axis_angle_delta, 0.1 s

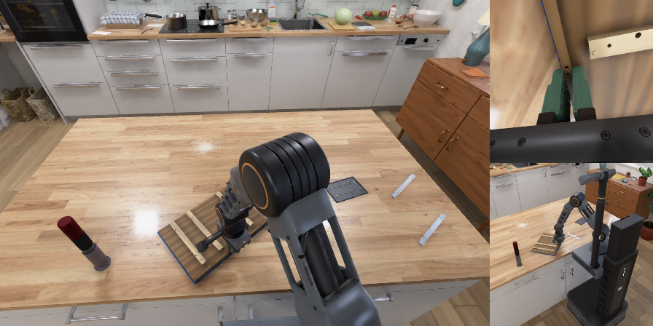R 405 168 27, 0 -1 -100, 79 62 -1, 8. Base. Camera 23 161 743, 73 -5 -68, -7 -100 0

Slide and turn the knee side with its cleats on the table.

position: -0.8 0.4 0.1; rotation: -0.01 0.00 -1.00 2.8; gripper: 0.0
base: 0.0 0.0 0.0
